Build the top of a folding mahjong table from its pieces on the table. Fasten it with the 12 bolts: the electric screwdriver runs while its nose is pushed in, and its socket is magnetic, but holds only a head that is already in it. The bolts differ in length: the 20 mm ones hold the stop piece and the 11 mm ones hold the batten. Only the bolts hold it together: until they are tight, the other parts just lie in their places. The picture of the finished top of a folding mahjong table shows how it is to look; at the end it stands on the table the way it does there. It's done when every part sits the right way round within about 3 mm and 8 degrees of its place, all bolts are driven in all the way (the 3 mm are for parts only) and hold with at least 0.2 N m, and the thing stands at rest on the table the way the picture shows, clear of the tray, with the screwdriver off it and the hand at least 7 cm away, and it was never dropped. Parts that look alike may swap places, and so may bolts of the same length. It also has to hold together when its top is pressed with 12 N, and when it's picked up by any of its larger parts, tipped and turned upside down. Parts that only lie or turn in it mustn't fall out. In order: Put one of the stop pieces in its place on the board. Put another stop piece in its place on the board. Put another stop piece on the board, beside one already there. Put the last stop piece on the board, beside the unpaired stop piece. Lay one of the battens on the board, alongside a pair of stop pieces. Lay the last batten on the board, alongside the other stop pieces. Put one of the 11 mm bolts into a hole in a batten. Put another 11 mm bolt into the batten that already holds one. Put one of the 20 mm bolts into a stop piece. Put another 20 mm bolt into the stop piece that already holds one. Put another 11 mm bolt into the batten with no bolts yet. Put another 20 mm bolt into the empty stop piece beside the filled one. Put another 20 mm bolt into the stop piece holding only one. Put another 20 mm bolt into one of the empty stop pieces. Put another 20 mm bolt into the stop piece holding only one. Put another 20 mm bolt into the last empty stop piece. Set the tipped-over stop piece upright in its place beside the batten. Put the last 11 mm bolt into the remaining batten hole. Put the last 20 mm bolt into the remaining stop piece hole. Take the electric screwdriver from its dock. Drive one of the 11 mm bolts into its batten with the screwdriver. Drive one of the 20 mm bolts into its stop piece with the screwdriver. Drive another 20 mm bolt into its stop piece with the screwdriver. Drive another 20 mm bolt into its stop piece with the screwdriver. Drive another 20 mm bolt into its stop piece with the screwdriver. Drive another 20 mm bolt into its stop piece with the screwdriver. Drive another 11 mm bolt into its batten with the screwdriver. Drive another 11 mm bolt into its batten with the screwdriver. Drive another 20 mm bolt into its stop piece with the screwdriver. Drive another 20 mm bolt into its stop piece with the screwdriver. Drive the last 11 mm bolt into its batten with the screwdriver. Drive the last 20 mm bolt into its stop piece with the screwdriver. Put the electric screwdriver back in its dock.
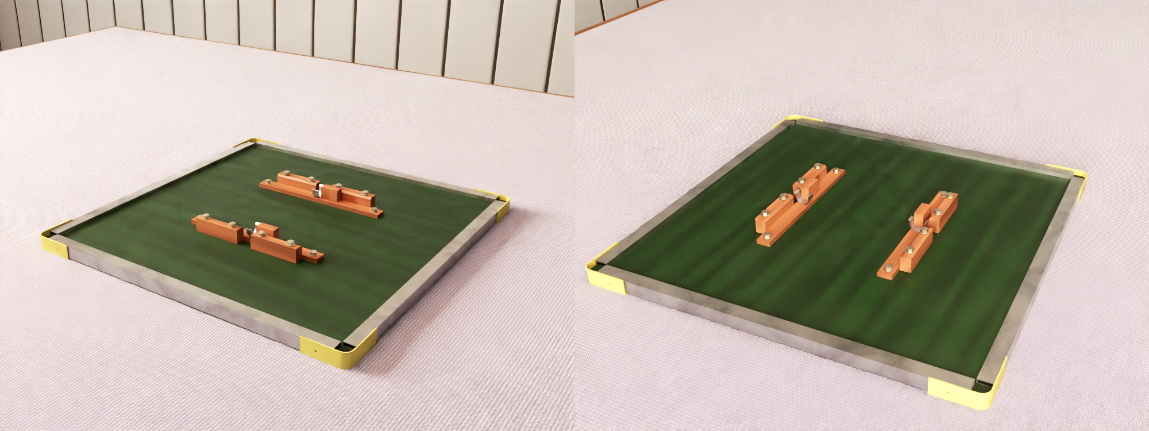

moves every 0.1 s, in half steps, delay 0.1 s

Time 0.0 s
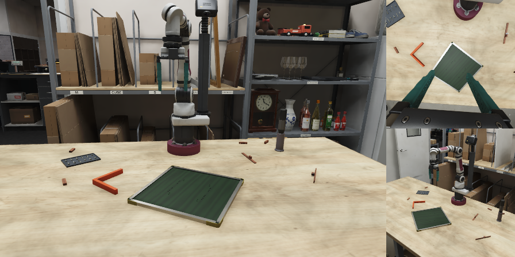C514 R484525485500600500599500514080

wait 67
R497508499500502500500
R494526496500506500500
R484544491498512501500
R466556482498522501500
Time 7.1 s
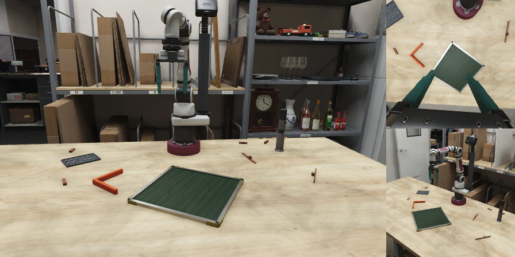C514 R483528484500600500599500512080

R448560471498528501500
R431558464496532501500
R419554460497534503493
R411548460497534503500
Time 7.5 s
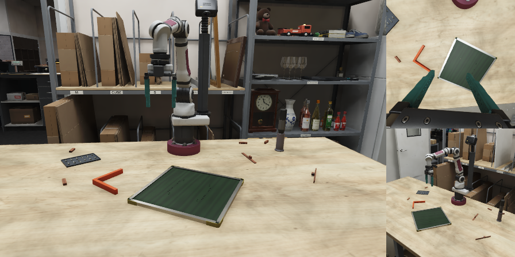C514 R471540479500600499600500491080

R406544464497534503487
R403542469495534504500
R402540472495532504496
R399540477495530504500
